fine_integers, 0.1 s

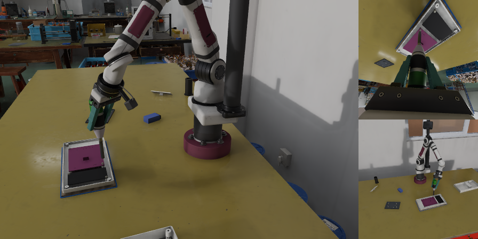R 369 63 923, 31 -38 -87, 76 65 -1, 37. Camera 314 918 1303, -20 -89 -41, -97 22 0
36944,6328,92285,11165,24191,-3007,3653

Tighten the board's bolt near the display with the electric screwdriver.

36978,6277,91773,11169,24190,-3002,0
